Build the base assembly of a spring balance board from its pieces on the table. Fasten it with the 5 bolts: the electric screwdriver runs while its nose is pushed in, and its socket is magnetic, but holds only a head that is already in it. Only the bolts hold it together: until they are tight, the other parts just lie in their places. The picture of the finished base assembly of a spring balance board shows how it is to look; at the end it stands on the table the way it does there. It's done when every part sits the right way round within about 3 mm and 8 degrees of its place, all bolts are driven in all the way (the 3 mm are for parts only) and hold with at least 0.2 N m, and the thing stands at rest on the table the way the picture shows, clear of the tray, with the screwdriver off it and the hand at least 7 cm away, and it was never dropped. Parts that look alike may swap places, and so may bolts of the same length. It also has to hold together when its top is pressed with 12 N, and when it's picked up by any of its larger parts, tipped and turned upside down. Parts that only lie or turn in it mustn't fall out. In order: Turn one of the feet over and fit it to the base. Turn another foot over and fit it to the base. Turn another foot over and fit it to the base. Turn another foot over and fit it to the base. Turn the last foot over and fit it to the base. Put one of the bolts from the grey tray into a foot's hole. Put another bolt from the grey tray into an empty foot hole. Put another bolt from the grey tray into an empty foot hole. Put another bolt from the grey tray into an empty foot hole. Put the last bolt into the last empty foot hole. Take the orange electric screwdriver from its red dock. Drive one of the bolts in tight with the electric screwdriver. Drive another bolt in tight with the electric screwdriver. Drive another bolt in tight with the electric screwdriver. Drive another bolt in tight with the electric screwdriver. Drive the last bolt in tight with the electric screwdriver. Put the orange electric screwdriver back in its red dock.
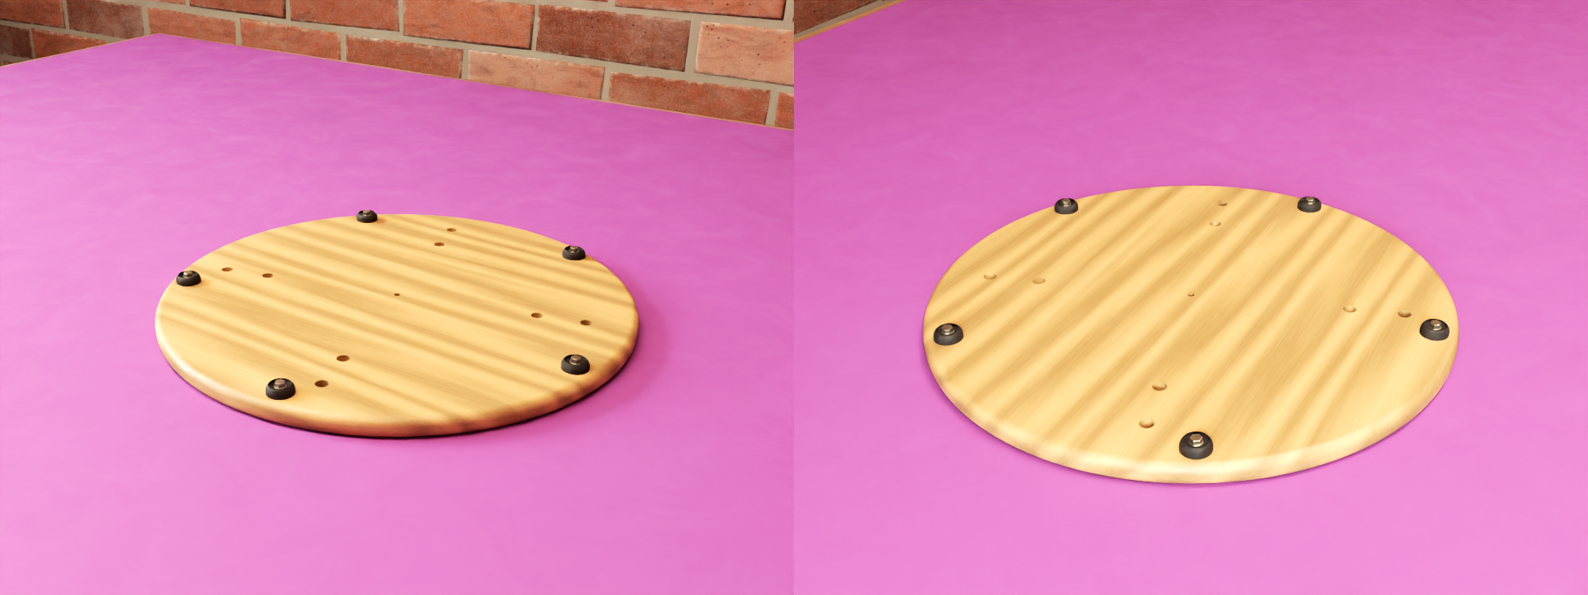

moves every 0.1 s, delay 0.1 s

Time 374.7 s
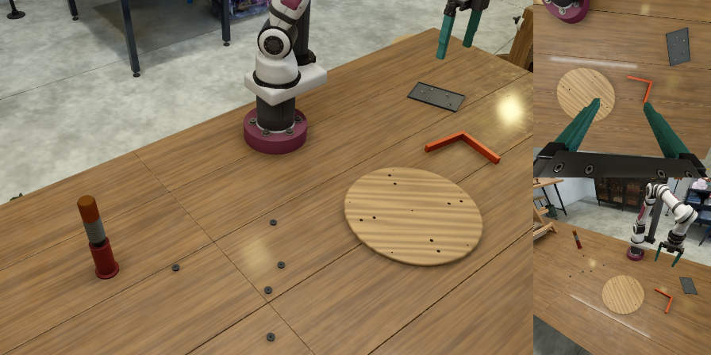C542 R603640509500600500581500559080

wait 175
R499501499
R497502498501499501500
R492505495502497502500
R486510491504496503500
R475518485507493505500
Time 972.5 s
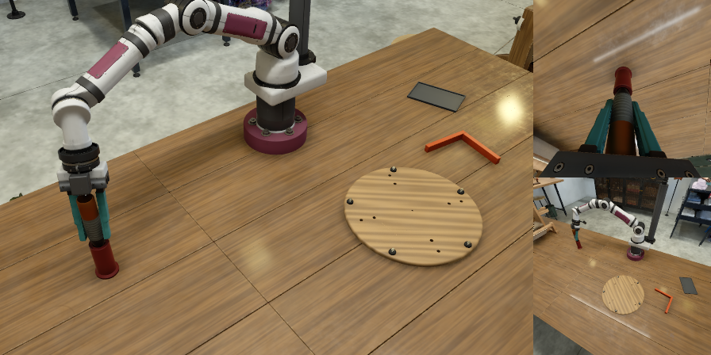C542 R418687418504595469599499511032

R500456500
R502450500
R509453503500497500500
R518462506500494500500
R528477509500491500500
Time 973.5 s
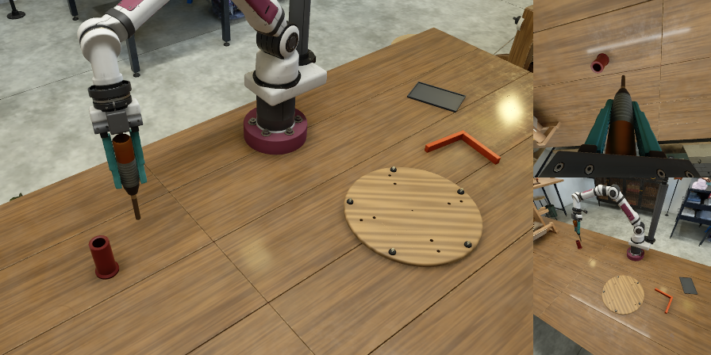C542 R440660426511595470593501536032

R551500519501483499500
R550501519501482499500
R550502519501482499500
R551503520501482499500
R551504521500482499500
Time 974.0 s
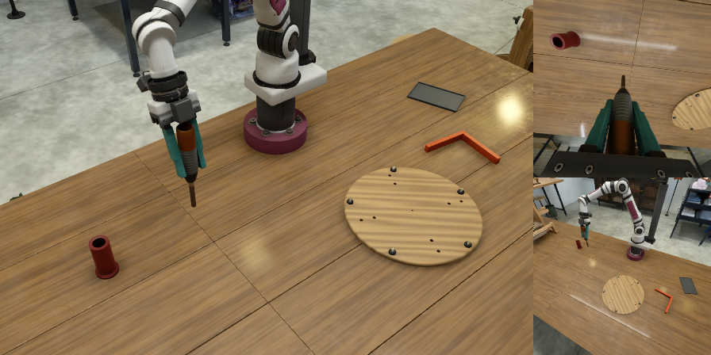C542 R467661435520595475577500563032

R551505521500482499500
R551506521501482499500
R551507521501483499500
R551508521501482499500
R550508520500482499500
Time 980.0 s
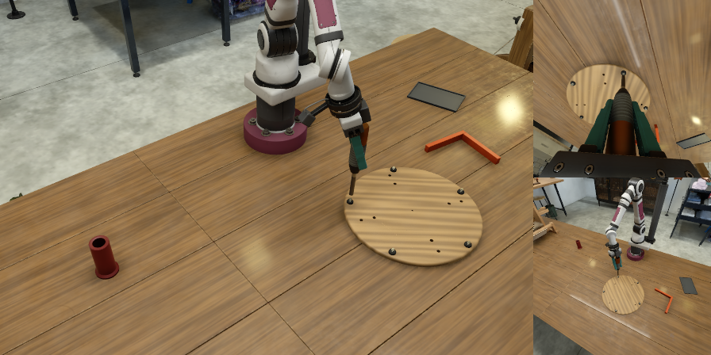C542 R550683465532595504489500599032

R500504500
R499504500
R499503500
R500502500
R500502500
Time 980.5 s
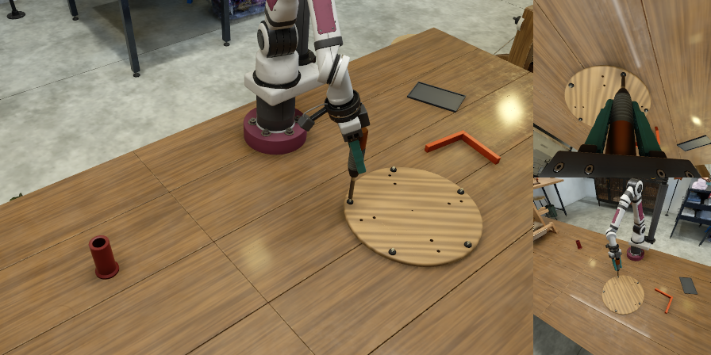C542 R550685465532595504489500599032

hold
R500501499
R500501499
R500502500
R500503500
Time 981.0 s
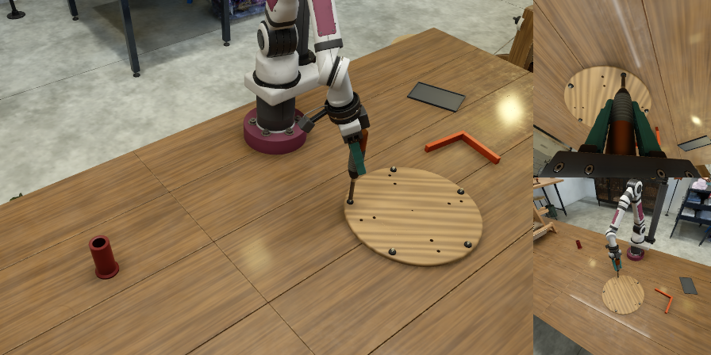C542 R550686465532595504489499599032

R500504500
R500504500
R500504500
R500504500
R500504501
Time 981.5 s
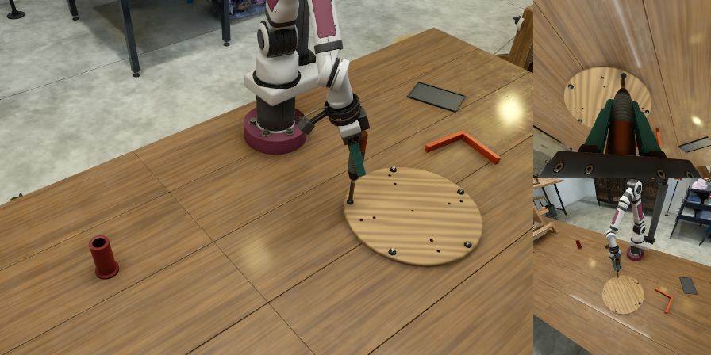C542 R550687465532595504489500599032

hold
hold
hold
hold
hold
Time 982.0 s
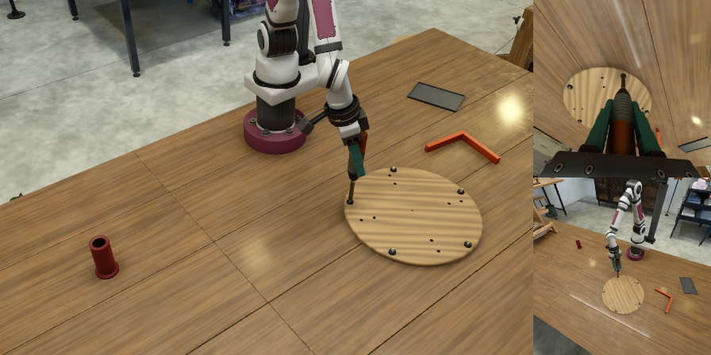C542 R550687465532595504489500599032

R501503500
hold
hold
hold
hold
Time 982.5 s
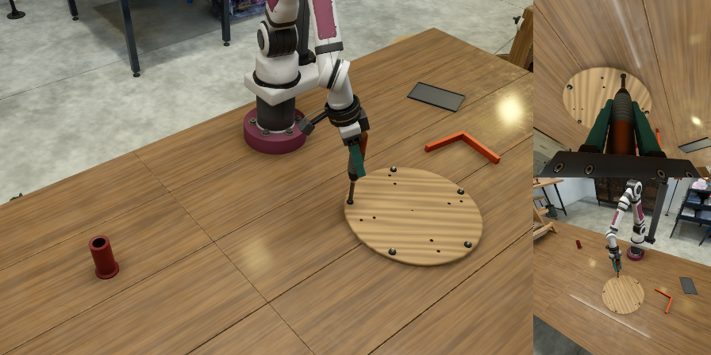C542 R550687465531595504489499599032

hold
hold
hold
hold
R501503500
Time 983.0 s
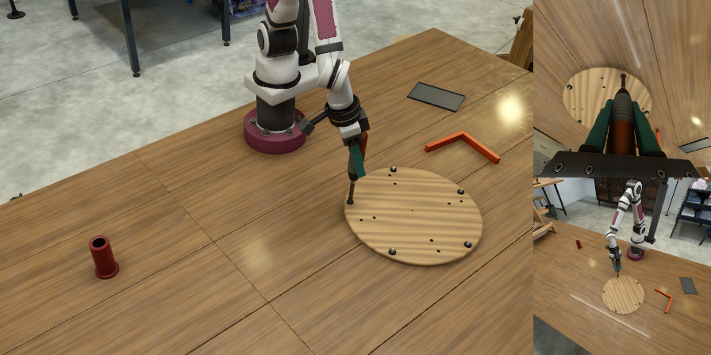C542 R550688465531595504489500599032

hold
hold
R500502501
R500503501
hold
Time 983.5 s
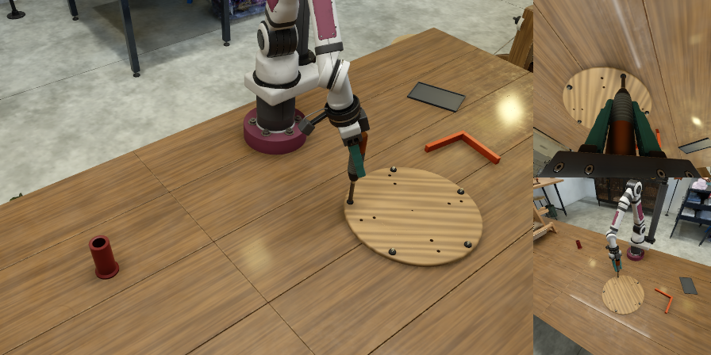C542 R550688465531595503489500599032

hold
hold
R500503500
hold
hold
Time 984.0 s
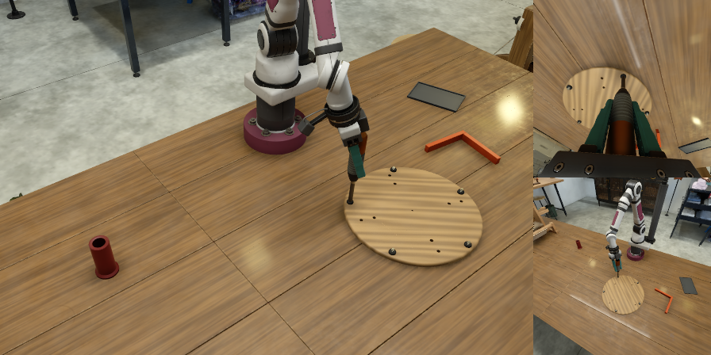C542 R550688465532595504489500599032

hold
hold
hold
hold
hold
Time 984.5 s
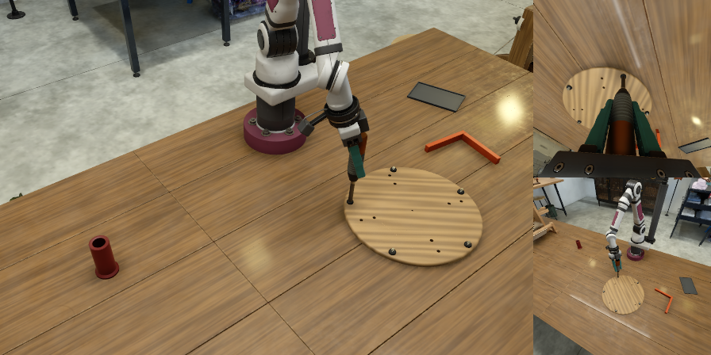C542 R550688465532595504489500599032

R500503500
hold
R501503500
R501503500
hold
